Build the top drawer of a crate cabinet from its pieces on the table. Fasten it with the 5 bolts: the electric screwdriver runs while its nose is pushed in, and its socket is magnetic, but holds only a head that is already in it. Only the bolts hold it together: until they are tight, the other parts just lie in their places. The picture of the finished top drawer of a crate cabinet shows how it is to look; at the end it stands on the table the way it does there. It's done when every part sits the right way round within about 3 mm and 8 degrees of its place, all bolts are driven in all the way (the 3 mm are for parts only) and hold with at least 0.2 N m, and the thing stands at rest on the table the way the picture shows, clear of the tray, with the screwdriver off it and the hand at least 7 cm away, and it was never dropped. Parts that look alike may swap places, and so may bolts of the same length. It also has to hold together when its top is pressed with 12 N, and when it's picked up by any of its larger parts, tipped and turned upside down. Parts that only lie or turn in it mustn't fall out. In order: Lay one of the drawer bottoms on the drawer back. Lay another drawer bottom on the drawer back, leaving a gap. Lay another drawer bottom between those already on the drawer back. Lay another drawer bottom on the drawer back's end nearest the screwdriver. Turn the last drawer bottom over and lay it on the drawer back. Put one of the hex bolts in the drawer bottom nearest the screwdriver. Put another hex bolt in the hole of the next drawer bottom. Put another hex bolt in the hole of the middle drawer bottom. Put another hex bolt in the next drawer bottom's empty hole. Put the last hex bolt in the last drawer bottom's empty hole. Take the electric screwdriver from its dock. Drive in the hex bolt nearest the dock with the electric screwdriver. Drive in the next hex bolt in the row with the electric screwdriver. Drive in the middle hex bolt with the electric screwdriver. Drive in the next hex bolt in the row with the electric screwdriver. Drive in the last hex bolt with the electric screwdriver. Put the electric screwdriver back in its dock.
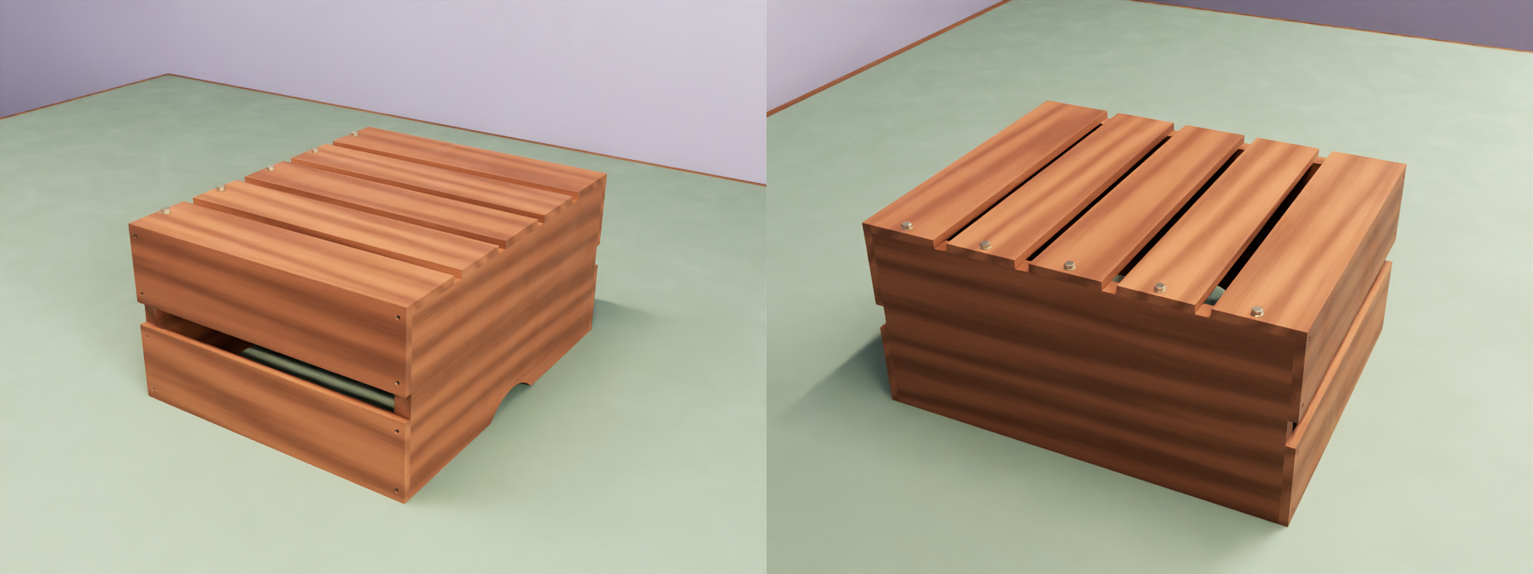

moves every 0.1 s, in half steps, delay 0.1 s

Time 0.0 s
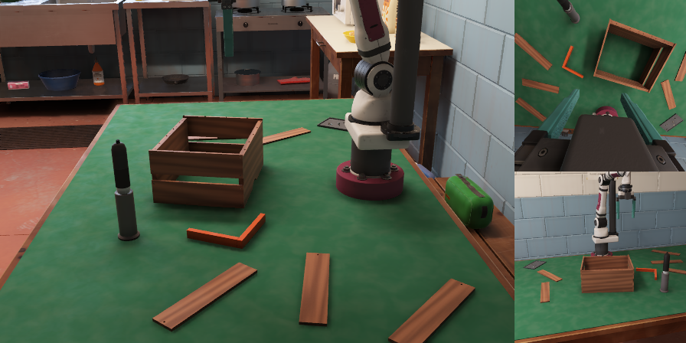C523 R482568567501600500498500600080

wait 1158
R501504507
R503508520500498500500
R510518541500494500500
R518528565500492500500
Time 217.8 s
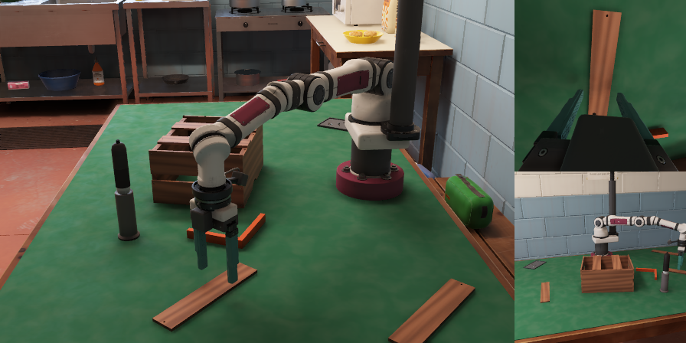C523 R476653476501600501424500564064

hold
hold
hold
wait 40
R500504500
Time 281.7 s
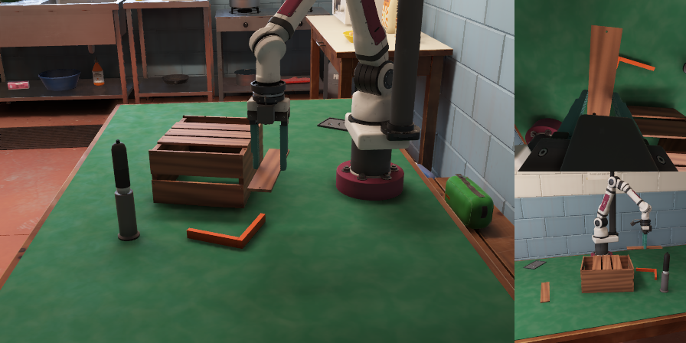C523 R499621531501600499406501534046

R434488572502570501500
R434486572502570501500
R433488574502570501500
R431492575502570501500
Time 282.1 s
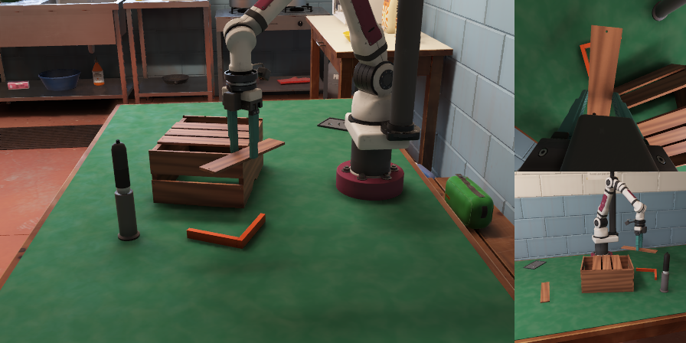C523 R485618546501600499434501575046

R430494572504572502500
R431496570504572502500
R432500573501570503500
R437506571501566503500
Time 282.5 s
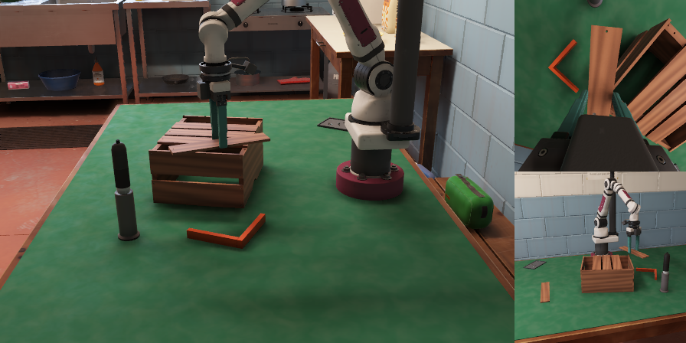C523 R471617560501600500479500598046

R442514565502562501500
R457520550502548501500
R475526528501526503500
R490522511501510503500
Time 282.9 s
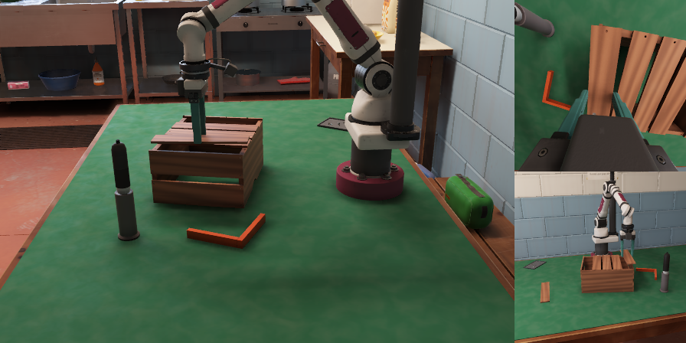C523 R461620572501600500517500599046

R496512503
hold
hold
hold
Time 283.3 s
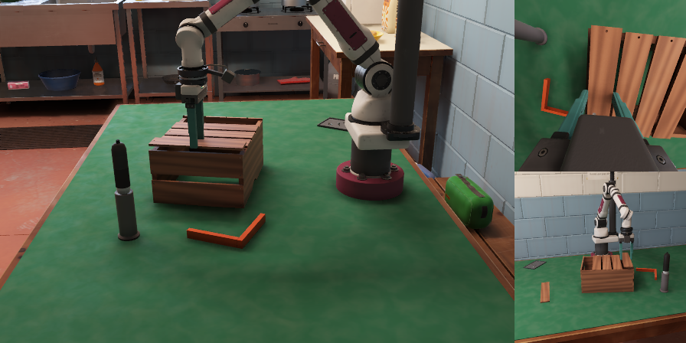C523 R461622572500600500519500598046

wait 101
R502504501
R503508504
R501510503
R500510500
R499508497
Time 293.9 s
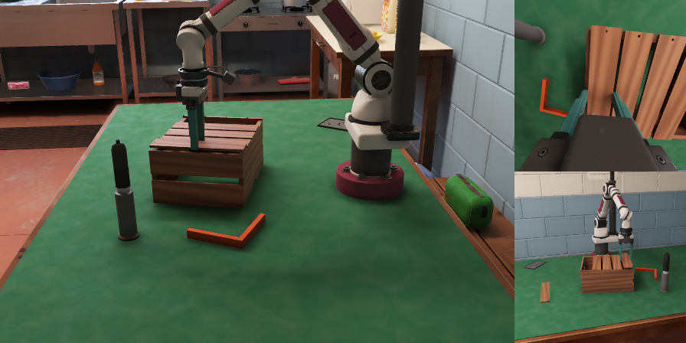C523 R461624573500600500519500598046

R499508497
hold
R501502498500500500514
R500500500500500500507
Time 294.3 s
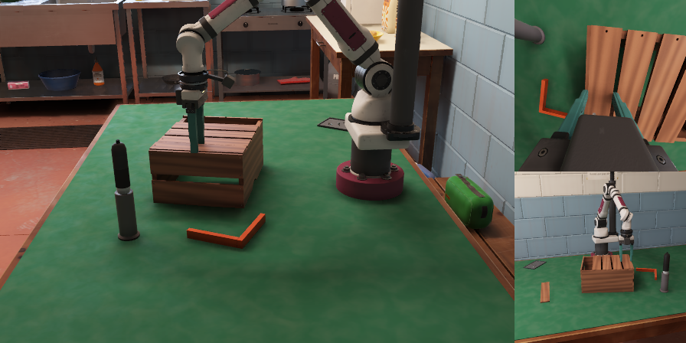C523 R461625572500600500519500598046

hold
hold
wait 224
R500496500
R500484500
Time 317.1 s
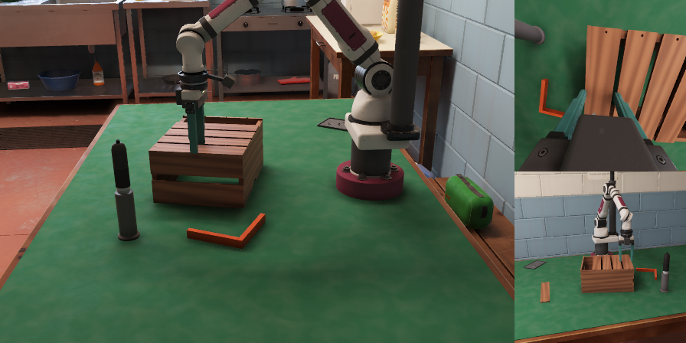C523 R461625572500600500519500598053

R503468513
R506454537
R511450562500498500500
R516458582500494500500
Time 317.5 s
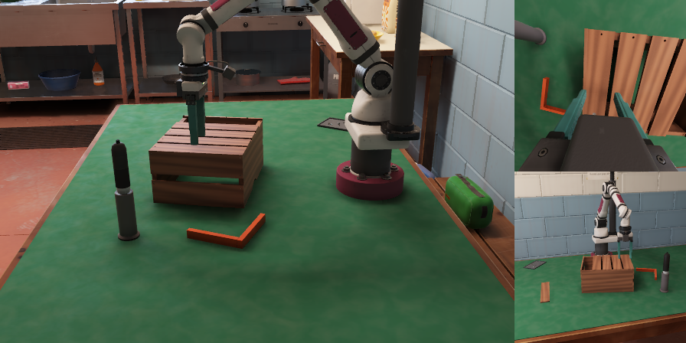C523 R461618577500600500519500598053

R520468598501494498511
R521474605501494498500
R523478608503496499500
R526484607503496499500
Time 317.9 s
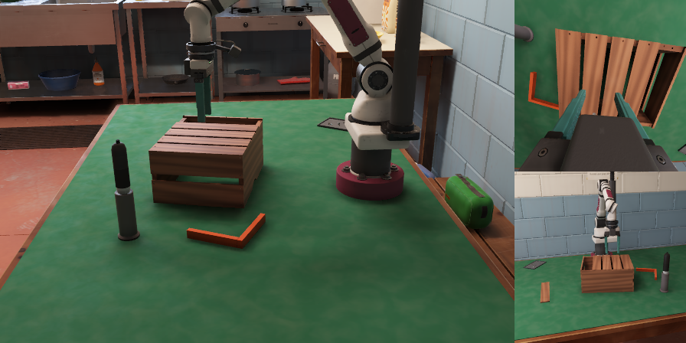C523 R465611597500600499515501599064

R527490606503494499500
R528496604503494499500
R528502604504494497500
R526508603
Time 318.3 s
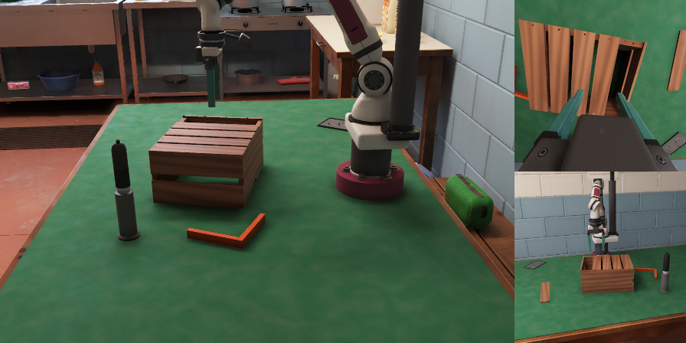C523 R471609618499600499511501599064

R524514604503496499500
R524518604503494499500
R526524603503494499500
R527532601503494499500
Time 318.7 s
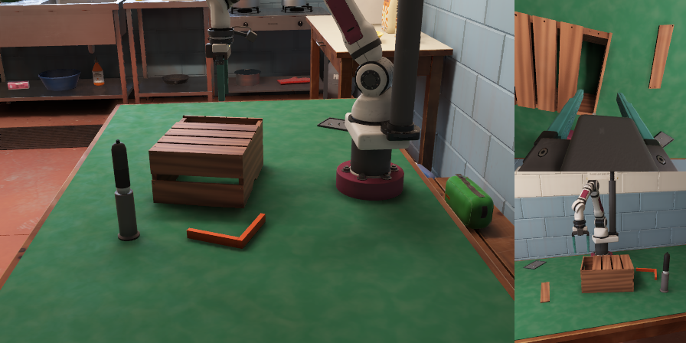C523 R475612639500600499508501600064

R527538601503494499500
R526542603
R523544601503496499500
R521548596504494500500
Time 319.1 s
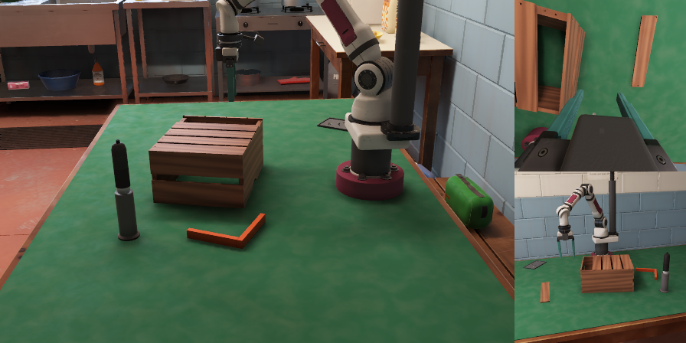C523 R481620660501600499504501600064

R518556592504494502500
R520564589502494501500
R520572584
R520578580504496500500
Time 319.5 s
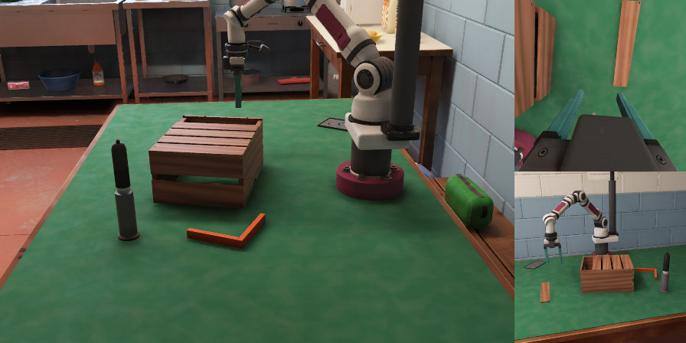C523 R485632678501600498500502600064

R517580567504494500500
R511578548
R506568532502498501500
R501552516
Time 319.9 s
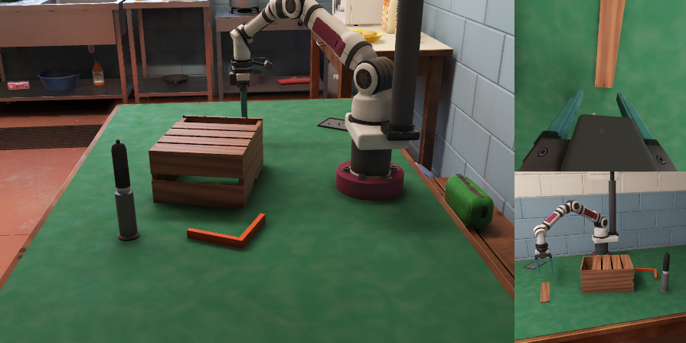C523 R487647690501600499497501600064

R500532504
R498516499
hold
hold
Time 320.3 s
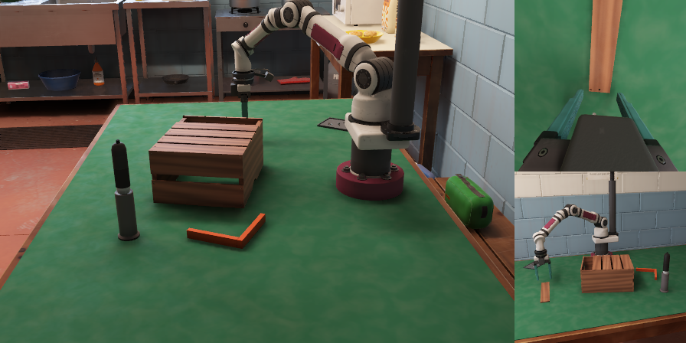C523 R487653691501600500497500600064

hold
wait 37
R500504500
R501510498500500500493
R499520497
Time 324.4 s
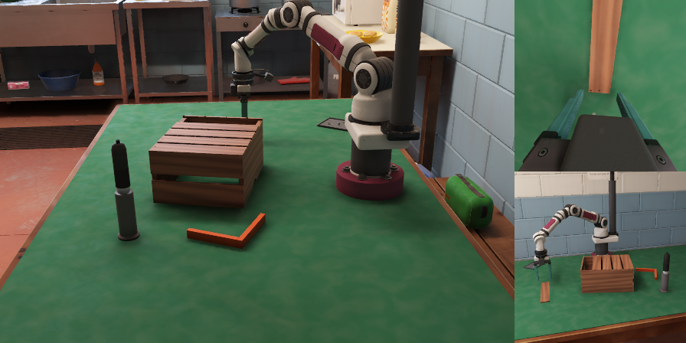C523 R487654691501600500497500600064

R499526497
R500526500
R500522500
R498512499
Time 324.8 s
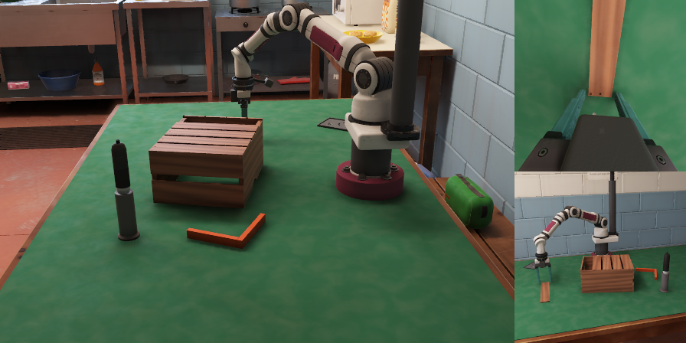C523 R487659691501600500497500600057

hold
hold
R502500501500500500481
hold
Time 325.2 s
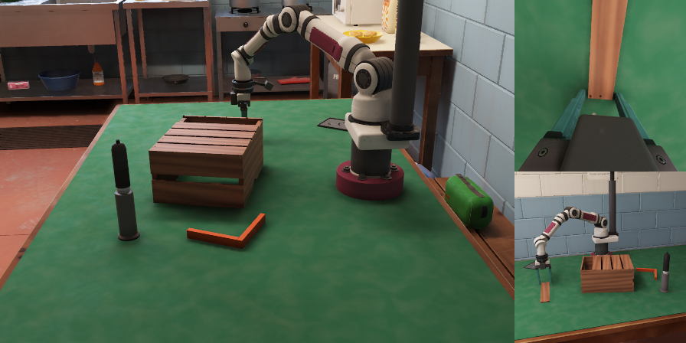C523 R487660691501600500497500600057

hold
hold
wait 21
R500498500
R501488498500498496500
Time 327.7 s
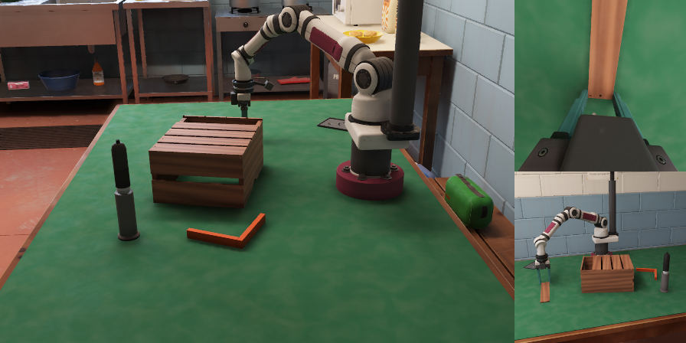C523 R487660691501600500497500600046

R504470497501496489500
R505444498501496480500
R510422498501494471500
R515410497503492463500
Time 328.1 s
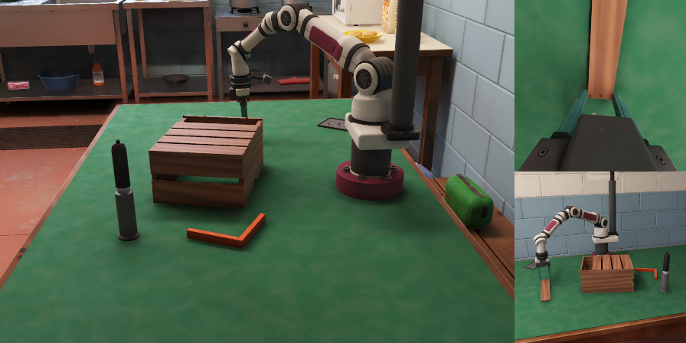C523 R488651691510599501495500600046

R520410497502492461500
R523416494503492459500
R527424491503492459500
R530430490505492460500
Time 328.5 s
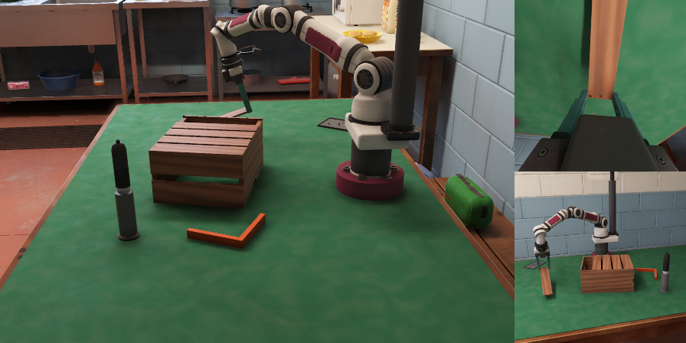C523 R492633690536593505488499599046

R530434489505492460500
R534436490505490460500
R536438491506490458500
R535440493507492459500
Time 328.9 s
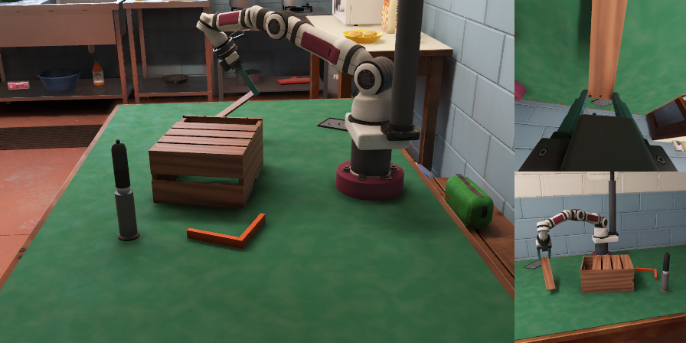C523 R499619688559580511481499598046

R537444494509492460500
R539450493509492460500
R542456492509492460500
R542462492509492460500
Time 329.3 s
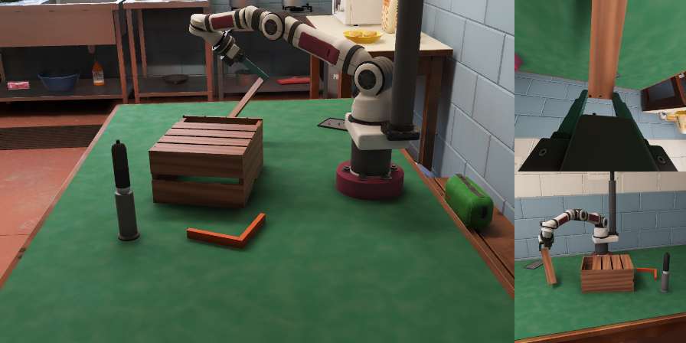C523 R506608687577560520475499597046

R543468490508490462500
R543476490510490462500
R544484489511492461500
R543490490512492463500
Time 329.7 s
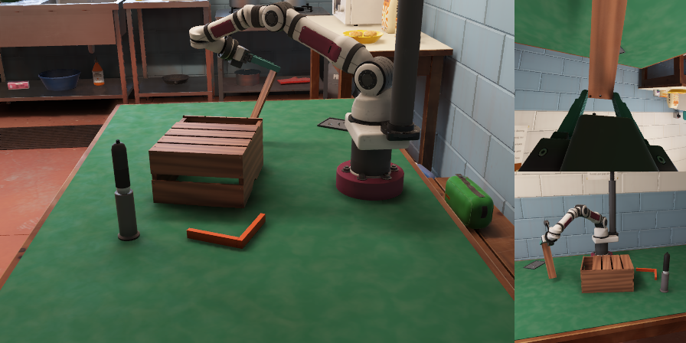C523 R515602686588536530468499595046

R539496490511492465500
R531504491509494473500
R523512494505496480500
R513518497503498490500
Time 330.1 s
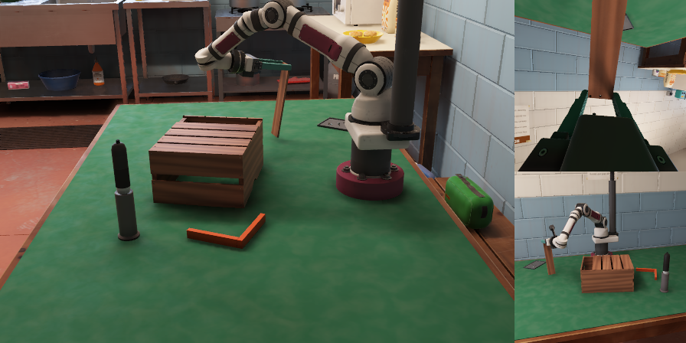C523 R522602684592514537463499593046

R504518497502500496500
R500512500
R500504500
hold
